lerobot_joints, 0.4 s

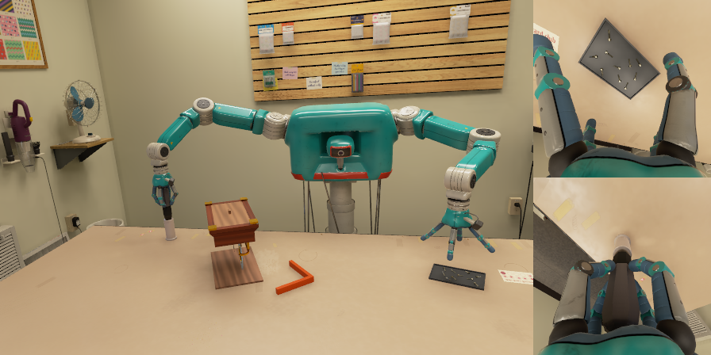R joints 72 108 -105 80 -64 62 -116, 296 -704 160, 0 0 -100, 7 -100 0, 30, tips 0 -22 123, 21 0 124, 0 22 123, -22 0 123. L joints 63 56 -66 80 -98 81 10, 527 336 95, 0 0 -100, 90 -43 0, 126, tips 0 73 123, 96 0 109, 0 -72 123, -93 0 112. Torso joints 450. Base. Camera 1654 -11 643, -95 -19 -27, -17 98 -7
{"right_j1.pos": 72.0, "right_j2.pos": 108.4, "right_j3.pos": -104.6, "right_j4.pos": 80.5, "right_j5.pos": -64.2, "right_j6.pos": 62.1, "right_j7.pos": -116.0, "right_grip.pos": 24, "right_thumb_x.pos": 0.0, "right_thumb_y.pos": -22.0, "right_thumb_z.pos": 123.3, "right_index_x.pos": 21.5, "right_index_y.pos": 0.0, "right_index_z.pos": 123.5, "right_middle_x.pos": 0.0, "right_middle_y.pos": 21.7, "right_middle_z.pos": 123.5, "right_ring_x.pos": -22.3, "right_ring_y.pos": 0.0, "right_ring_z.pos": 123.2, "left_j1.pos": 62.7, "left_j2.pos": 55.8, "left_j3.pos": -65.9, "left_j4.pos": 79.6, "left_j5.pos": -98.4, "left_j6.pos": 80.6, "left_j7.pos": 9.8, "left_grip.pos": 100, "left_thumb_x.pos": 0.0, "left_thumb_y.pos": 73.1, "left_thumb_z.pos": 122.9, "left_index_x.pos": 96.2, "left_index_y.pos": 0.0, "left_index_z.pos": 108.7, "left_middle_x.pos": 0.0, "left_middle_y.pos": -72.2, "left_middle_z.pos": 123.4, "left_ring_x.pos": -92.6, "left_ring_y.pos": 0.0, "left_ring_z.pos": 111.7, "t1.pos": 449.6, "forward.pos": 0.0, "left.pos": 0.0, "turn_left.pos": 0.0}

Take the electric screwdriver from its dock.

{"right_j1.pos": 76.4, "right_j2.pos": 112.7, "right_j3.pos": -97.6, "right_j4.pos": 81.0, "right_j5.pos": -67.5, "right_j6.pos": 73.5, "right_j7.pos": -114.7, "right_grip.pos": 54, "right_thumb_x.pos": 0.0, "right_thumb_y.pos": -41.3, "right_thumb_z.pos": 123.0, "right_index_x.pos": 41.5, "right_index_y.pos": 0.0, "right_index_z.pos": 123.2, "right_middle_x.pos": 0.0, "right_middle_y.pos": 41.9, "right_middle_z.pos": 123.2, "right_ring_x.pos": -41.5, "right_ring_y.pos": 0.0, "right_ring_z.pos": 123.0, "left_j1.pos": 62.7, "left_j2.pos": 55.9, "left_j3.pos": -65.9, "left_j4.pos": 79.6, "left_j5.pos": -98.4, "left_j6.pos": 80.6, "left_j7.pos": 9.8, "left_grip.pos": 100, "left_thumb_x.pos": 0.0, "left_thumb_y.pos": 72.6, "left_thumb_z.pos": 122.8, "left_index_x.pos": 95.8, "left_index_y.pos": 0.0, "left_index_z.pos": 109.4, "left_middle_x.pos": 0.0, "left_middle_y.pos": -72.3, "left_middle_z.pos": 123.5, "left_ring_x.pos": -95.1, "left_ring_y.pos": 0.0, "left_ring_z.pos": 109.3, "t1.pos": 449.6, "forward.pos": 0.0, "left.pos": 0.0, "turn_left.pos": 0.0}
